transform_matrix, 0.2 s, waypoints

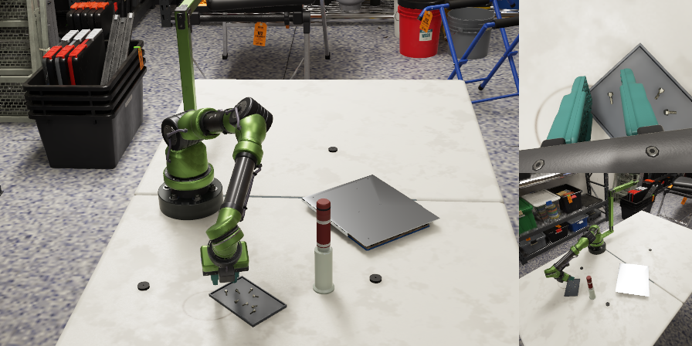R 150 -380 46, -14 52 -84, 97 26 0, 30. Camera 422 -1718 1019, -12 87 -47, 99 11 -4
matrix: -0.213 0.967 -0.140 0.150 0.813 0.255 0.524 -0.380 0.543 -0.002 -0.840 0.046; gripper: 0.030

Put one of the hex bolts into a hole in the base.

matrix: -0.208 0.969 -0.133 0.150 0.815 0.247 0.524 -0.380 0.541 0.001 -0.841 0.035
